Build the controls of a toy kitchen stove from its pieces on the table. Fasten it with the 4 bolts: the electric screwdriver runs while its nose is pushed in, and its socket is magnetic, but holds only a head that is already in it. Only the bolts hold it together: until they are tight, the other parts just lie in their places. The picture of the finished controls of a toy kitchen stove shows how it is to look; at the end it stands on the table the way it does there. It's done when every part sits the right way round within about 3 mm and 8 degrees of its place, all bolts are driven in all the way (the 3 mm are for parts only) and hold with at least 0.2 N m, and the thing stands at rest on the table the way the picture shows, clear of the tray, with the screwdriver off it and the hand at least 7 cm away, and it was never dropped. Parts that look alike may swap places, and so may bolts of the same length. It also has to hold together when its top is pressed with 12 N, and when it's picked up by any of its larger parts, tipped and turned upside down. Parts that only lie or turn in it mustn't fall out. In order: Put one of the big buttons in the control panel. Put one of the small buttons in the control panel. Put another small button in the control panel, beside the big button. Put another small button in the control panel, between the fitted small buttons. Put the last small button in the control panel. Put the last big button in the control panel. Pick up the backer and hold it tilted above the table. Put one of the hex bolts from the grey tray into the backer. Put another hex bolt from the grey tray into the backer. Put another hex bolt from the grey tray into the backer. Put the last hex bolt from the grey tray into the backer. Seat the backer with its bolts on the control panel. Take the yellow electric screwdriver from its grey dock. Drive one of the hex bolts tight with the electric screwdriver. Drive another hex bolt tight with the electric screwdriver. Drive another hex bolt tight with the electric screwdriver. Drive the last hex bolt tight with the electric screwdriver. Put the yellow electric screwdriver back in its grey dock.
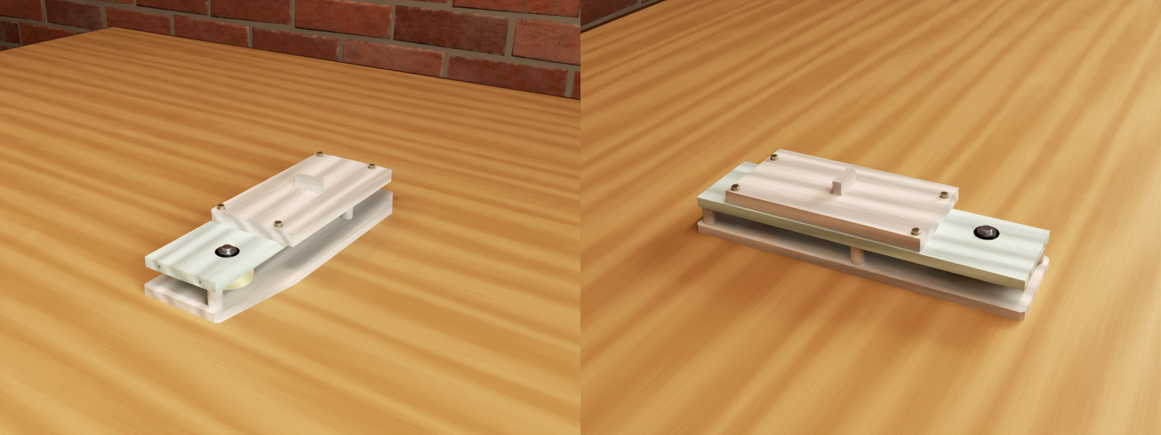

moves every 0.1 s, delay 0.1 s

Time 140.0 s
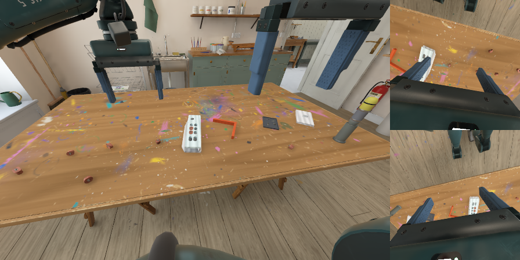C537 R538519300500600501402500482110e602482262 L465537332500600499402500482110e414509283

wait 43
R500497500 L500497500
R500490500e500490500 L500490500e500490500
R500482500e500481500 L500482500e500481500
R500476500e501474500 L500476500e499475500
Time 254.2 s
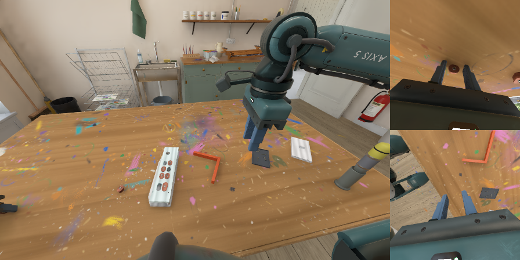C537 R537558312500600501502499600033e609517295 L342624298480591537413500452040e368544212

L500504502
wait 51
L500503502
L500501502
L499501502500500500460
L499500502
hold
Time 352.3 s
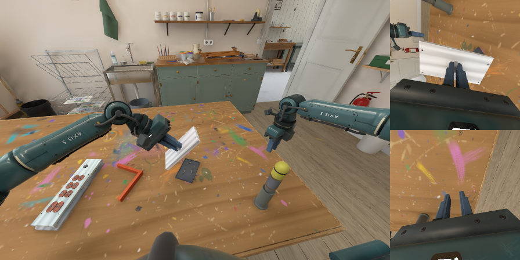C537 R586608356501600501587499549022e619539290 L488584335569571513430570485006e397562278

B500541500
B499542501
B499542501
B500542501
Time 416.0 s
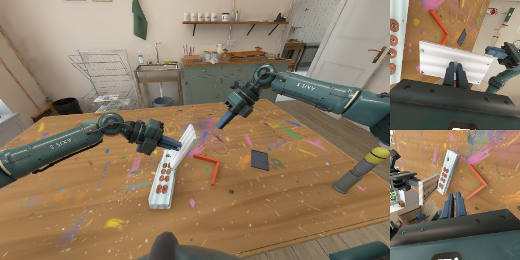C537 R521572351437577490554553565006e606539302 L488584336583553515552415510006e391558274

R468482489519478520500
R469483490519480520500
R470484491519482519500
R471485492519485518500
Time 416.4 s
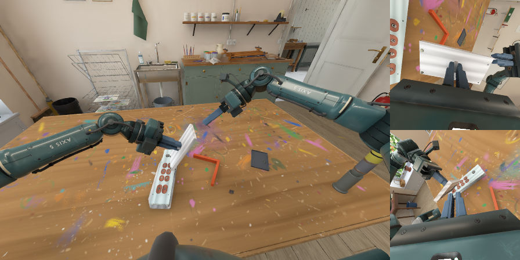C537 R507565346421560486516542589006e604545304 L488584336583553515552415510006e391558274

R474488493518487517500
R477490493517489515500
R480493494515491513500
R483495495513493512500
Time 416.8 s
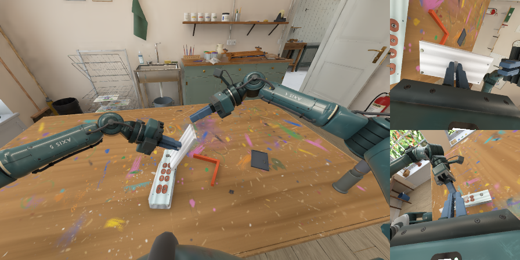C537 R497560343412544484492518598006e601551305 L488584336583553515552415510006e391558274

R485498496511494510500
R488502496509496508500
R491508497506497506500e497508500
R494512498504498503500
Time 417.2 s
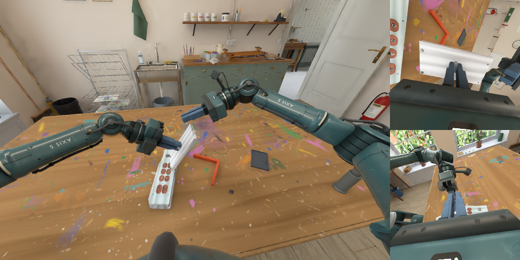C537 R491560342408535483483502598006e599556306 L488584336583553515552415510006e391558274

R496514500
R498512500
R499509500
R500505500
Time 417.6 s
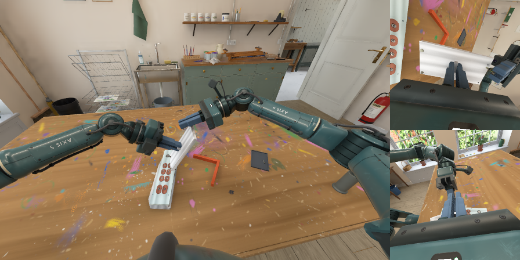C537 R489566341407534483481499598006e599558305 L488585336583553515552415510006e391558274

hold
hold
R500500500
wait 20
R502498501498501501500
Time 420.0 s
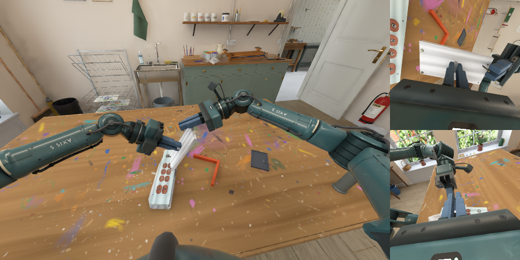C537 R489567341407534483482499598006e599558305 L488584336583553515552415510006e391558274

R505495502497502501500
R508494503497502501500
R509494502
R508497501
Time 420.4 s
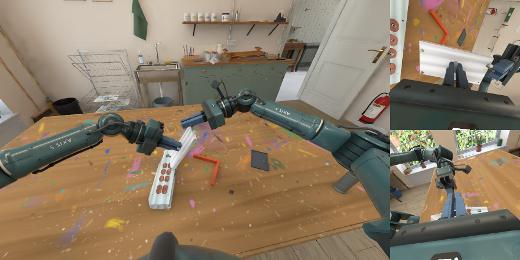C537 R492564342407532484484503599006e601558304 L488584336583553515552415510006e391558274

R506500500
R504503499
R503503499
R502502501
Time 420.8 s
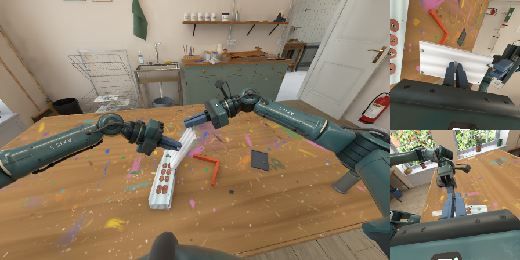C537 R494565342407532484484502599006e602558303 L488584336583553515552415510006e391558274

R502501502
R502500501
R502500499
R502499500
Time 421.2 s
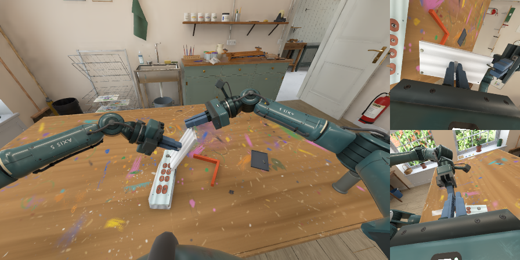C537 R494565342407532484484502599006e602558303 L488585336583553515553415510006e391558274

R501499502
R501499502
R501499499500500499500
R500500498501500494500
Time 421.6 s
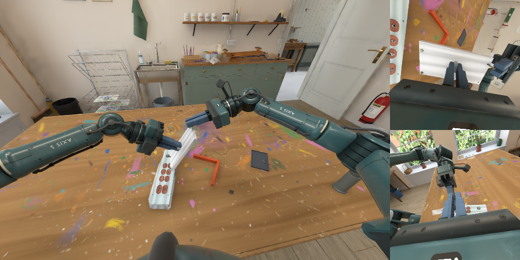C537 R495565343407532484484503599006e602558303 L488584336583553515552415510006e391558274

R499501500502500487500
R498502500503500482500
R498504500504500481500
R499504500504500481500
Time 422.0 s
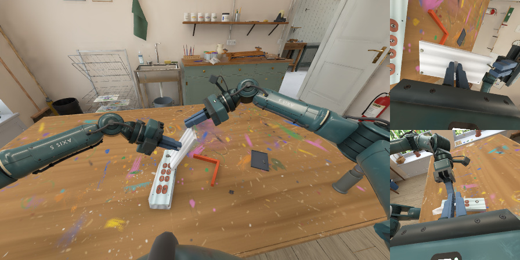C537 R494566343416553485484502599006e600550307 L488584336584553515552415510006e391558274

R498504500503500481500
R499503500502500486500
R500502500
R502502500
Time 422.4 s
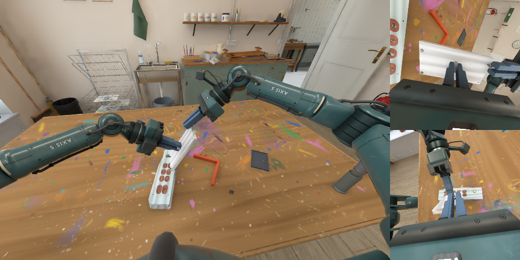C537 R494567343428568487485502599006e596544309 L488584336583553515552415510006e391558274

R501501500
hold
hold
hold
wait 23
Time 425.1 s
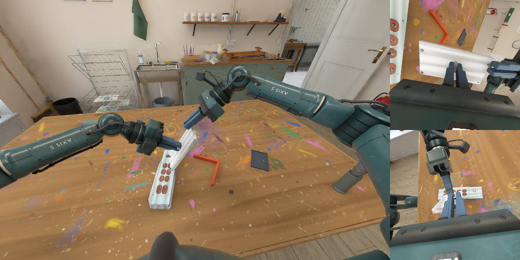C537 R494567343428568487485502599006e596544309 L488584336583553515552415510006e391558274

hold
hold
hold
hold
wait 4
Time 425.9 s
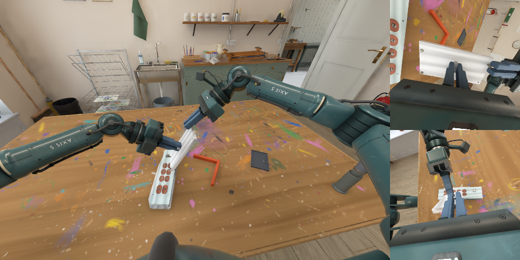C537 R494567343428568487485502599006e596544309 L488584336583553515552415510006e391558274

hold
hold
hold
hold
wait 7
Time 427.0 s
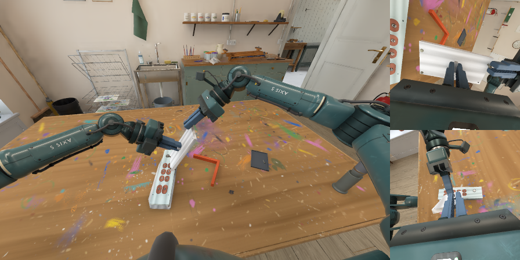C537 R494567343428568487485502599006e596544309 L488584336583553515552415510006e391558274

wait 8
R501501500
hold
R502502501
R502502501500500500515
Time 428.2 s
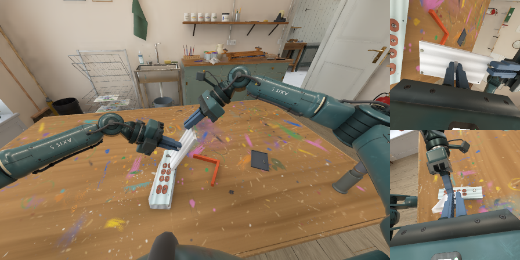C537 R494567343428568487485502599006e596544309 L488585336583553515552415510006e391558274

R502502501500500500508
hold
hold
R500498500
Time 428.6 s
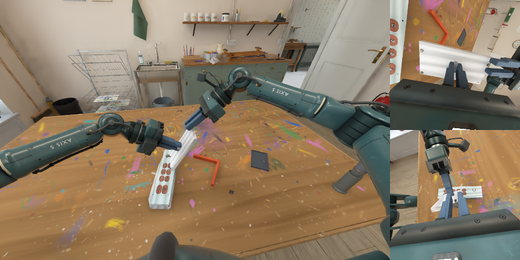C537 R495568343428568487485502599014e596544309 L488584336583553515552415510006e391558274

R501492499
R502487499
R505486500501499499500
R510490502503497498508
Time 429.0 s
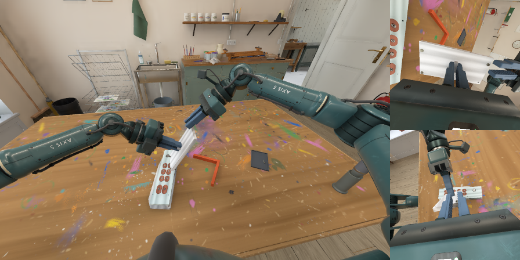C537 R496564343428568487484502599014e596542309 L488584336583553515552415510006e391558274

R520498504506493496500
R530507505508488494500
R539515506509484492500e510498494
R545521506510481491500
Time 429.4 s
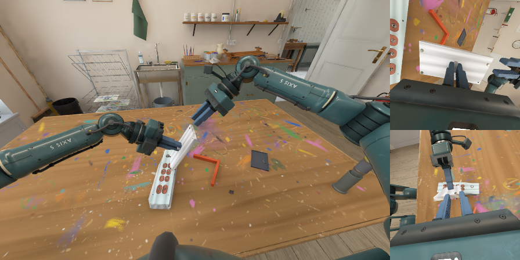C537 R505565344434574485472495596022e599541307 L488584336583553515552415510006e391558274

R549525507510480491500
R550527508509479492500
R549527508509479492500
R548527507508479492500
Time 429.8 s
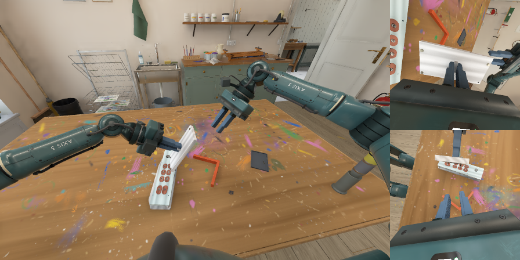C537 R525576348449583479445487582022e603544304 L488585336583553515552415510006e391558273

R547528507507478492500
R546529507505478493500
R545530507504478493500
R546531506503478493500
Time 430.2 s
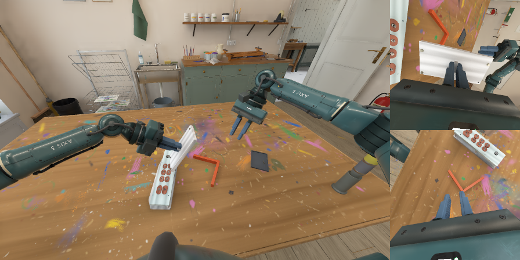C537 R545587351465590473421488560022e605546303 L488585336583553515552415510006e391558273

R546531506503478494500
R546532506502479495500e501503499
R544531506501480495500
R541529507500481495500
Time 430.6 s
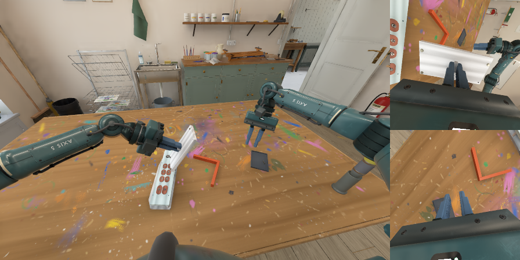C537 R564601353482593468406493533022e605548303 L488585336583553515552415510006e391558273

R535530506500483496500
R531530505500485497500
R526528503499487497500
R520525503499490498500
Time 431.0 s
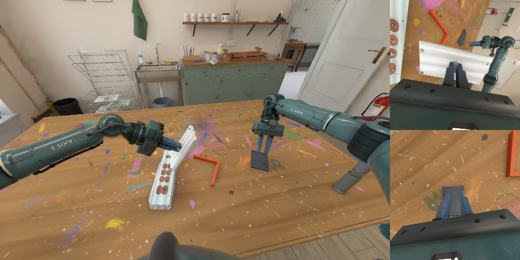C537 R579613355495593464401498510022e603552304 L488585336583553515552415510006e391558273

R514523501500493498500
R510520500500495499500
R505517500
R502514500
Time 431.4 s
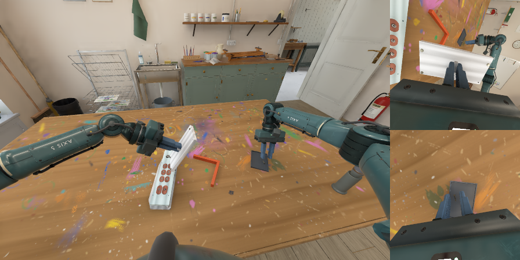C537 R584622356500593463400500500022e601555305 L488585336583553515552415510006e391558274

R501510500
R501507500
hold
hold
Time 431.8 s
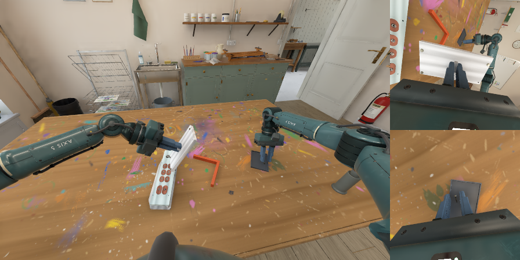C537 R585626356500593463400500500022e600557305 L488585336583553515552415510006e391558273

hold
hold
hold
hold
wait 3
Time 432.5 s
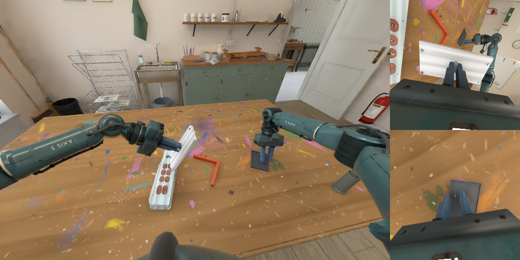C537 R585626356500593463400500500022e600556305 L488585336583553515552415510006e391558273

hold
hold
hold
hold
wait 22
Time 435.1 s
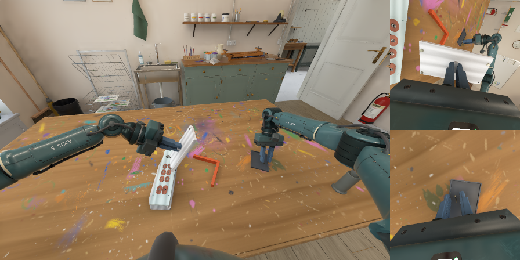C537 R585626356500593463400500500022e600556305 L488585336583553515552415510006e391558273

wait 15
R500501500500500500490
R500501499
R499502499500499500500
R500504498
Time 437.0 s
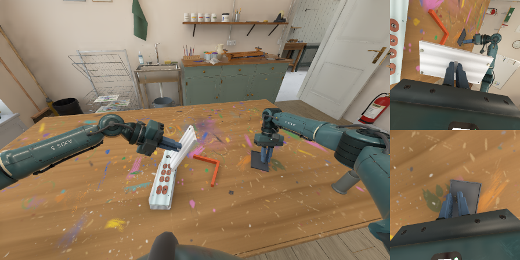C537 R585626356500593463400500500012e600557305 L488585336583553515552415510006e391558273

R500505498500498500500
R500506498
R500506499
R500505500
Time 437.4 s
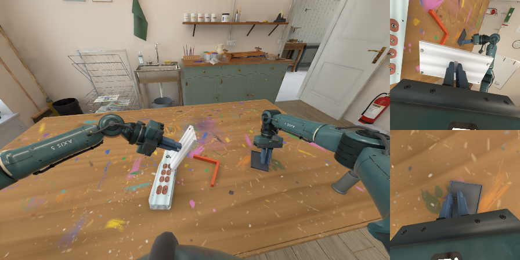C537 R584629355501593463400500498012e600558305 L488585336583553515552415510006e391558273

R500504501
R499503501
R499503500
R500503500
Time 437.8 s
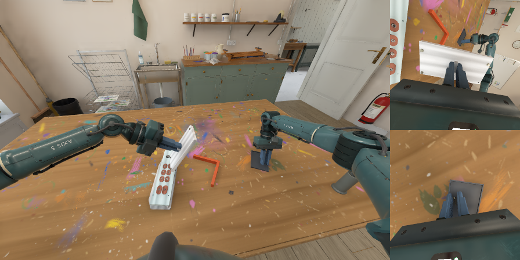C537 R584630355501593463400500498012e599558305 L488585336583553515552415510006e391558274

hold
hold
hold
hold
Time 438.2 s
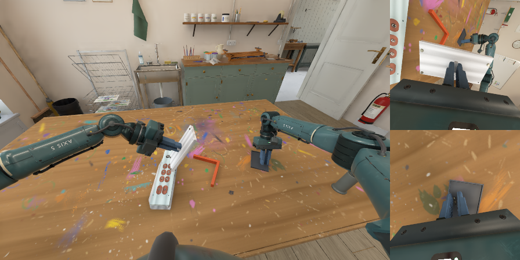C537 R584630355501593463400500498012e599558305 L488585336583553515552415510006e391558274

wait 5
R501500499
R501499499500500500488
hold
hold
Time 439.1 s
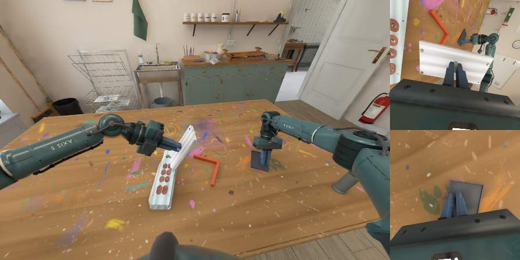C537 R585630355501593463400500498006e600558305 L488585336583553515552415510006e391558273

hold
R500497500
R501491500
R501483500
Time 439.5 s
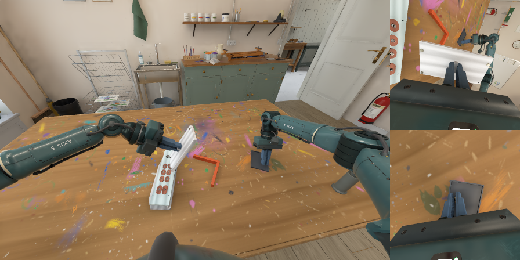C537 R585628355501593463400500498006e600557305 L488585336583553515552415510006e391558273

R500475500500501500500
R495469498500503501500
R485464496500507503500
R475462494500512505500
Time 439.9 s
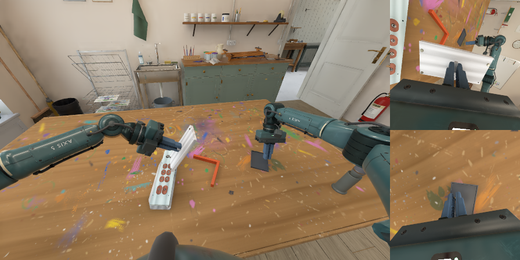C537 R582616354498593464400498503006e604553303 L488585336583553515552415510006e391558273

R465463492500516507500
R459465491499519509500
R455467489498520510500
R454467488497521511500e509493494
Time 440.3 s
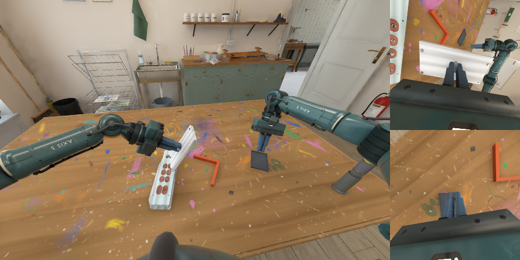C537 R566601350478592466405487528006e608550300 L488585336583553515552415510006e391558273

R453467488496521511500
R454467489494521511500
R454467489493521512500
R455469489492520512500
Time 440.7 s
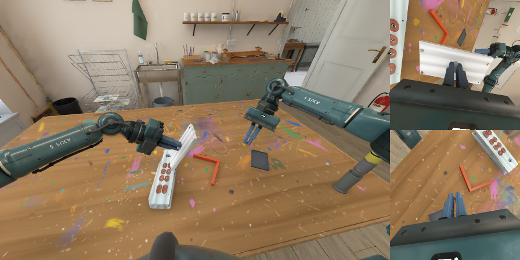C537 R547586345455584470420477556006e611546298 L488584336583553515552415510006e391558274

R454471489490520513500
R452472488489519513500
R452473488488519513500e502499498
R453475488487518513500
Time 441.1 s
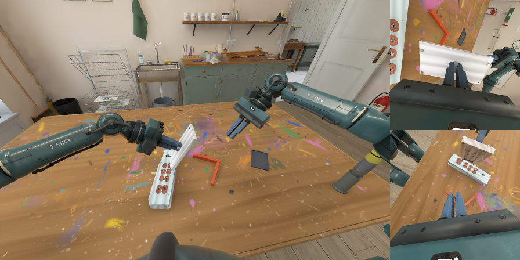C537 R527575340433570474444475579006e611547297 L488584336583553515552415510006e391558274

R455477490487517513500
R458480492487515513500
R460480492487513512500
R463482492487511511500
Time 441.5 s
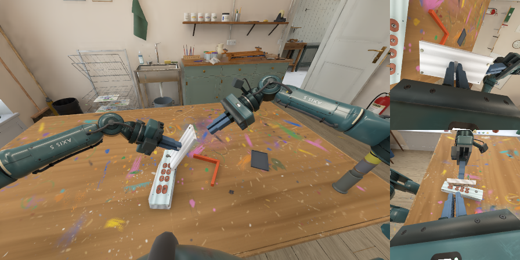C537 R509566336417552479466483593006e610548298 L488584336583553515552415510006e391558274

R466484493488509511500
R471488494489508510500
R475493493490506508500
R480499494492505506500
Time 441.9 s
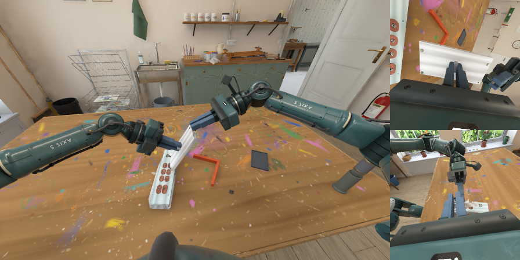C537 R497561333409537482479495598006e607551300 L488584336583553515552415510006e391558274

R485507496495503505500e497505502
R491512499497502503500
R496513500
R498512499
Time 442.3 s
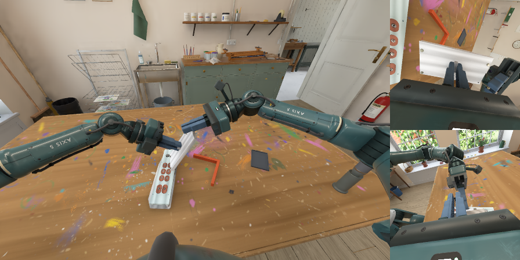C537 R492564332407532483482500598006e606553301 L488584336583553515552415510006e391558274

R499509500
R499505500
hold
R500501500
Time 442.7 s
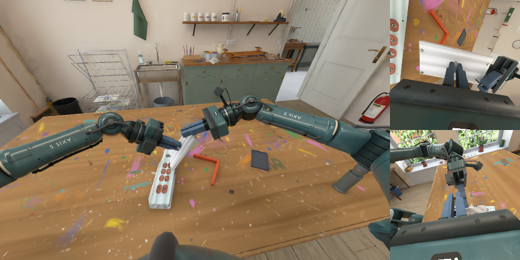C537 R492567332407532483482500598006e606554301 L488584336583553515552415510006e391558274

hold
hold
hold
hold
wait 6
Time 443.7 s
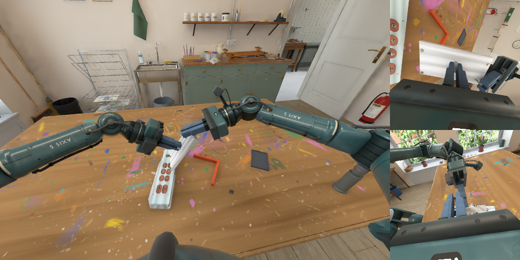C537 R492567332407532483482500598006e606554301 L488584336583553515552415510006e391558274

hold
hold
hold
hold
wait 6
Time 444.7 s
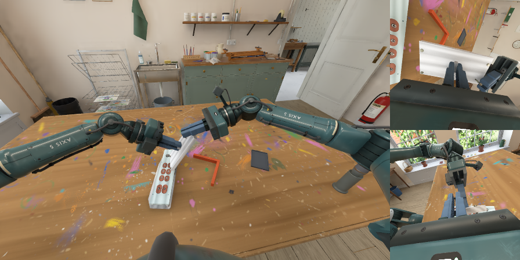C537 R492567332407532483482500598006e606554301 L488584336583553515552415510006e391558274

R501499498502499500500
R505496494507498501500
R508494491510497502500
R511494491
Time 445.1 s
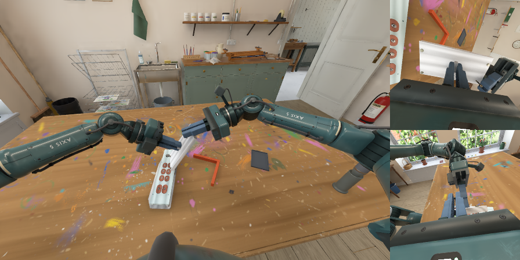C537 R494565330407532484480491598006e608554299 L488584336583553515552415510006e391558274

R510496492502499500500
R508499496
R505501499
R504502500
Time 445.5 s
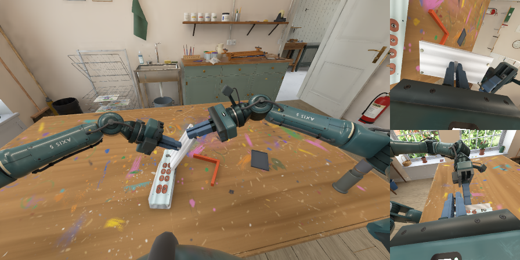C537 R497565328407532483479489597006e611553297 L488584336583553515552415510006e391558274

R503502500
R502502501
R501501502
R501500500
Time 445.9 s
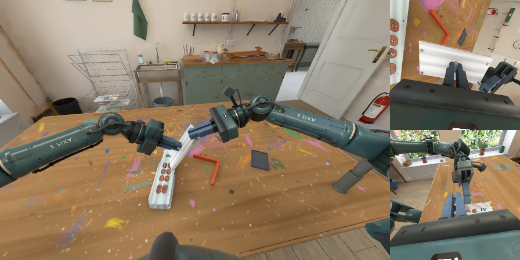C537 R498565329407532483479490597006e611554297 L488584336583554515553416510006e391557274

hold
R502500500
R502500502
R502499500
